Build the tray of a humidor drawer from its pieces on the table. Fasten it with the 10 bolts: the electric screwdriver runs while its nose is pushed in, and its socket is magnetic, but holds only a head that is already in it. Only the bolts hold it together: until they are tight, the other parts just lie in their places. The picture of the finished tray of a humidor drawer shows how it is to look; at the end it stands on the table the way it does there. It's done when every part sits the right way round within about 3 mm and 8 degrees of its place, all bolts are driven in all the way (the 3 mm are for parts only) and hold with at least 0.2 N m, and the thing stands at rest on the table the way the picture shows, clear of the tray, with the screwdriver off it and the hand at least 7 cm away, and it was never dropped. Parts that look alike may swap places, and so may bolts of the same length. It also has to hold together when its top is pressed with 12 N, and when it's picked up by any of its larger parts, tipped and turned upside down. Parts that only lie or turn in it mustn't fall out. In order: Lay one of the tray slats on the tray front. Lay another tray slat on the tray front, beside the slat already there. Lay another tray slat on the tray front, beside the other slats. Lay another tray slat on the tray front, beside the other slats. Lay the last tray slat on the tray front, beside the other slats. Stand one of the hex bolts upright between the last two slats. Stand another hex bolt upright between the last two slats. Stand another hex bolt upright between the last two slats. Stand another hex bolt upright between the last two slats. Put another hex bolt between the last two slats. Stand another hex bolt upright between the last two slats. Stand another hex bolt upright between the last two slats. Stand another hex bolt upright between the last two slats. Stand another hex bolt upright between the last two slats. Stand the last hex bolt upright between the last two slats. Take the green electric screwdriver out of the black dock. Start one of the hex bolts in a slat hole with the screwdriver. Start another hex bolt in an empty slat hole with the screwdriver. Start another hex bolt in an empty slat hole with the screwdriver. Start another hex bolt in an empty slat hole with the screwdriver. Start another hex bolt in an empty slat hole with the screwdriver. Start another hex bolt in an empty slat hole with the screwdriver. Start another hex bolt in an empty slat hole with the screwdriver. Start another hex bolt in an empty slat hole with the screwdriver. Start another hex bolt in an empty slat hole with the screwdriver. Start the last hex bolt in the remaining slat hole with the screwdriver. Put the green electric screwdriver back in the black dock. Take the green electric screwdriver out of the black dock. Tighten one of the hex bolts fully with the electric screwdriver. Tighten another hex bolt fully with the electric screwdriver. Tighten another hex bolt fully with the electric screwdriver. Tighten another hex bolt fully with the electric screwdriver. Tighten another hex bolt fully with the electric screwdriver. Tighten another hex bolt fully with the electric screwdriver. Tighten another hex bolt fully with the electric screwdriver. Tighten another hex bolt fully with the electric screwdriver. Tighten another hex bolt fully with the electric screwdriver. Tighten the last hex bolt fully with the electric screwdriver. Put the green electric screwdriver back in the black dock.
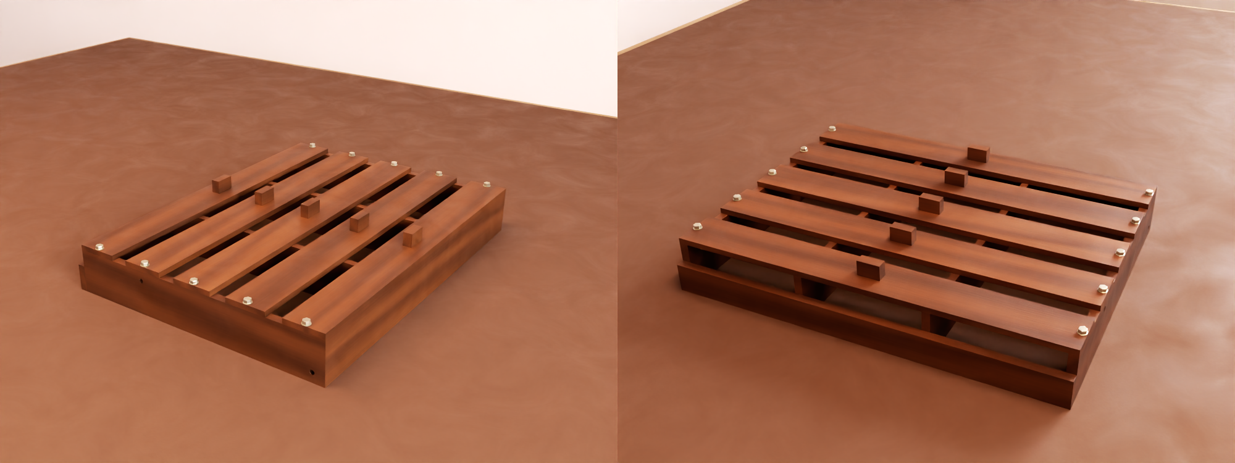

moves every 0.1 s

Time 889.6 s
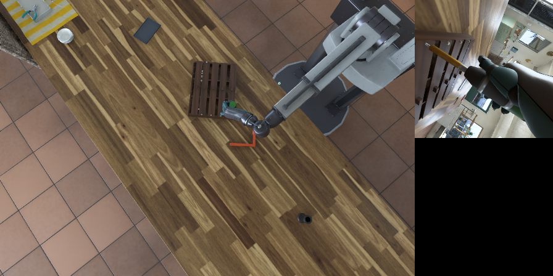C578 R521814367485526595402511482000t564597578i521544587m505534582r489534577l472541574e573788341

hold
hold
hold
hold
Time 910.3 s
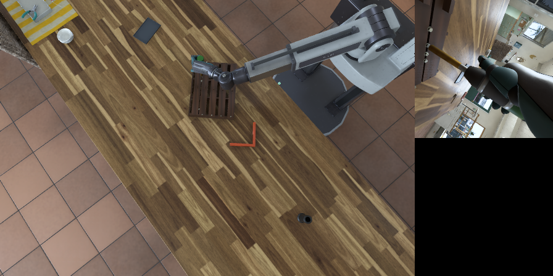C578 R483815426488526596402511485000t564597578i521543587m505534582r489534577l472541573e539789389

hold
R500501500
R499502500499500500500
hold
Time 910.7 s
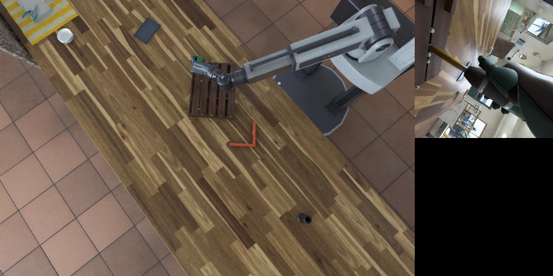C578 R483816426490526596402511487000t564597578i521543587m505534582r489534577l472541573e538790388

hold
hold
hold
hold
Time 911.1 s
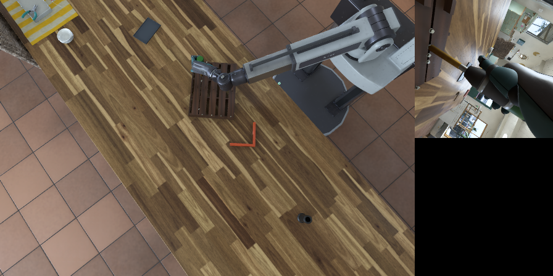C578 R483816426490527596402511487000t564597578i521543587m505534582r489534577l472541573e538790388

hold
hold
hold
hold
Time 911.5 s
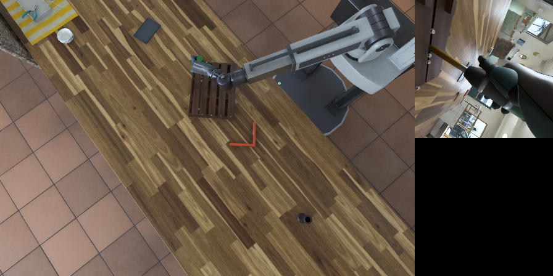C578 R483816426490527596402511487000t564597578i521543587m505534582r489534577l472541573e538790388

hold
hold
hold
hold
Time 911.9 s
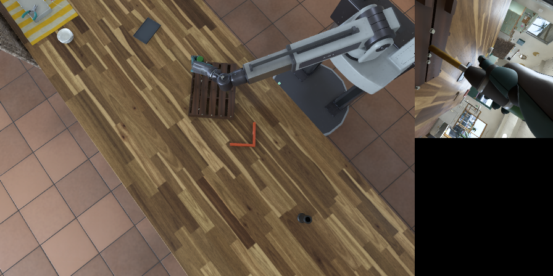C578 R483816426490526596402511487000t564597578i521543587m505534582r489534577l472541573e538790388

hold
hold
hold
hold
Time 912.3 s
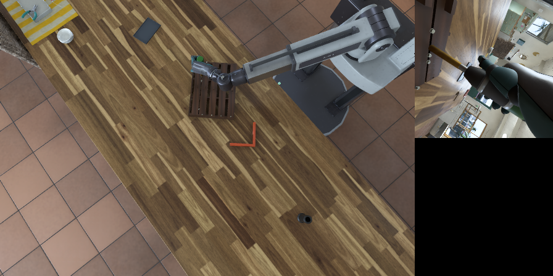C578 R483816426490526596402511487000t564597578i521543587m505534582r489534577l472541573e538790388

R500499499
R500497499
hold
R500498500
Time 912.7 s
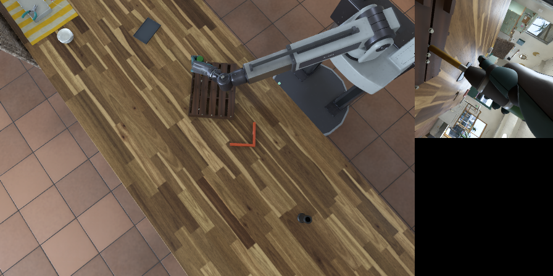C578 R483816426490526596402511487000t564597578i521543587m505534582r489534577l472541573e538790388

R501499499
hold
hold
R500500500
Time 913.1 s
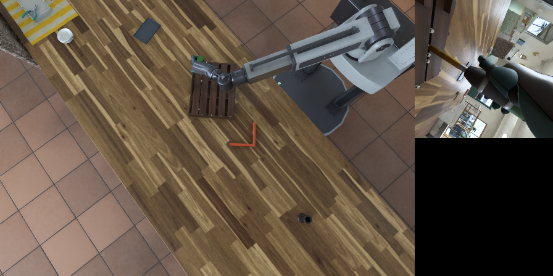C578 R484816425490526596402511487000t564597578i521543587m505534582r489534577l472541573e539790388

R500501500
hold
R500501499
hold
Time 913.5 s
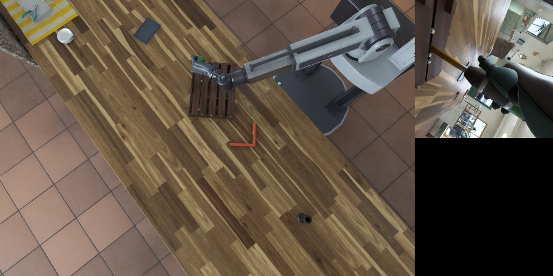C578 R484816425490526596401511487000t564597578i521543587m505534582r489534577l472541573e539790388

hold
hold
hold
hold
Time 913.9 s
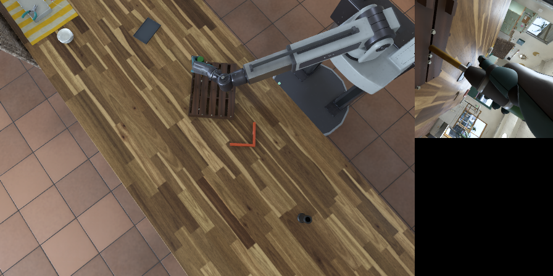C578 R484816425490526596401511487000t564597578i521543587m505534582r489534577l472541573e539790388

hold
hold
hold
hold
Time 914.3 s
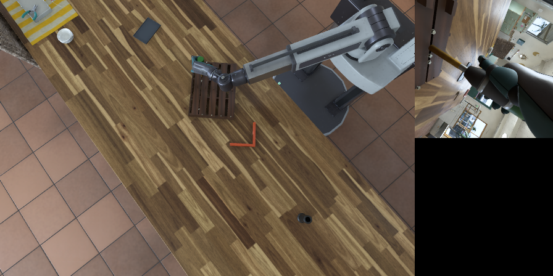C578 R484816425490526596401511487000t564597578i521543587m505534582r489534577l472541573e539790388

hold
hold
hold
hold
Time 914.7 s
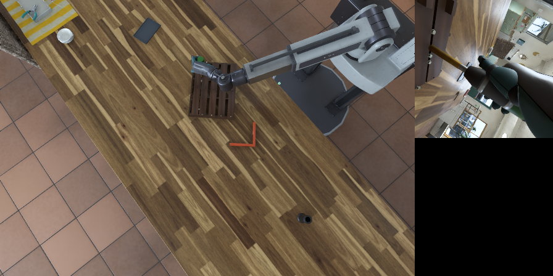C578 R484816425490526596401511487000t564597578i521543587m505534582r489534577l472541573e539790388

hold
hold
hold
hold
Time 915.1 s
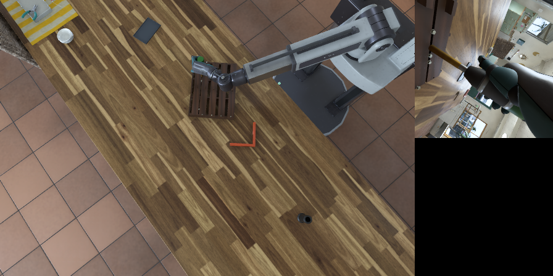C578 R484816425490526596401511487000t564597578i521543587m505534582r489534577l472541573e539790388

hold
hold
R499500500
R499500499
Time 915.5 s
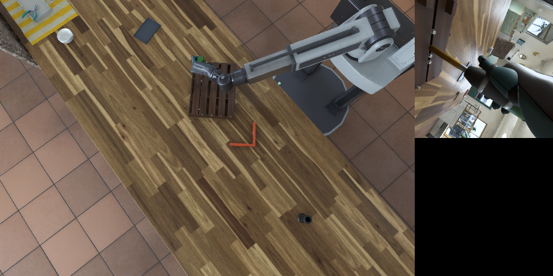C578 R484816425490526596401511487000t564597578i521543587m505534582r489534577l472541573e539790388

hold
R500499499
R500495500
R500492500
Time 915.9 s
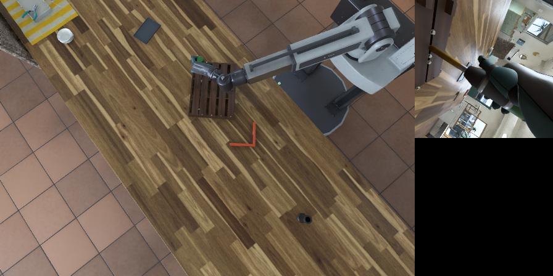C578 R484816425490526596402511487000t564597578i521543587m505534582r489534577l472541573e539790388

R500490500
R500491499
R499494499
hold
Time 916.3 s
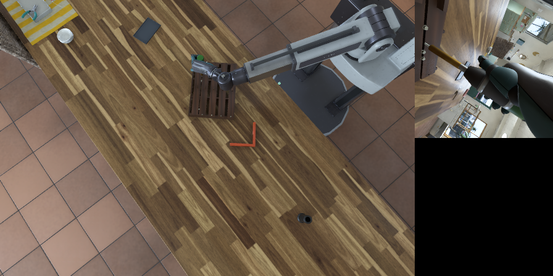C578 R484813425490526596402511487000t564597578i521543587m505534582r489534577l472541573e539787388

hold
hold
hold
hold
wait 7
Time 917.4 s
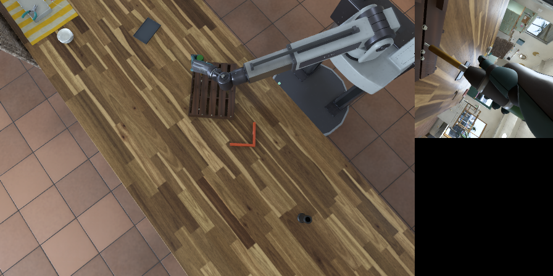C578 R483813425490526596402511487000t564597578i521543587m505534582r489534577l472541573e539787388

hold
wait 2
R501499501
R504496504
R509493509
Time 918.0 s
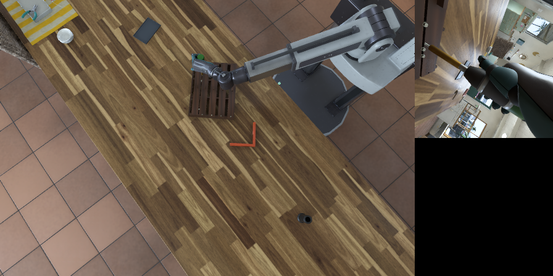C578 R485812426490526596402511487000t564597578i521543587m505534582r489534577l472541573e539787389

R516492516499499500500
R523493523500498501500
R529493530500498501500
R531495533500498500500
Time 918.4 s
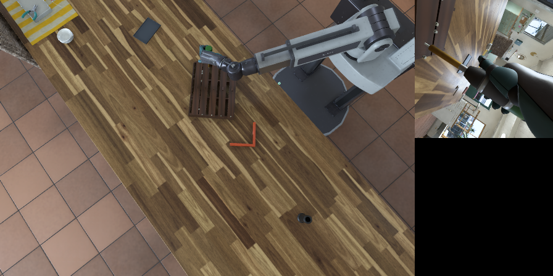C578 R495809437488526596402510484000t564597578i521543587m505534582r489534577l472541573e550784398

R528500529500498500500
R522505523
R512508512
R503509503499500499500
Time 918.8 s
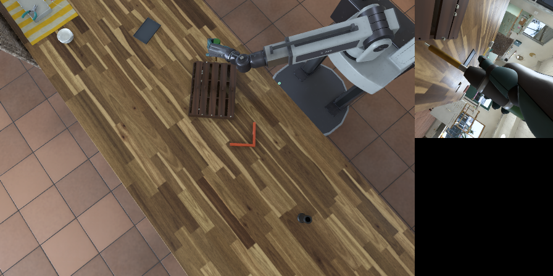C578 R503811445486526596402510483000t564597578i521543587m505534582r489534577l472541573e560785407

R499506499
R499502499
hold
hold
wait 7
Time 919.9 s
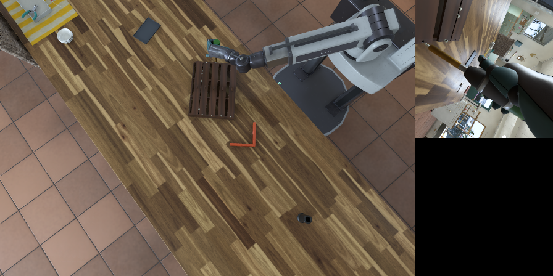C578 R503812445486526595402511483000t564597578i521543587m505534582r489534577l472541573e560786407

hold
hold
hold
hold
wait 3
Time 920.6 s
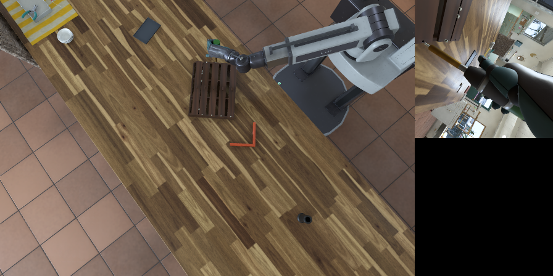C578 R503812445486526595402511483000t564597578i521543587m505534582r489534577l472541573e560786407

R500501499
R499502499
R499502499
R499502499
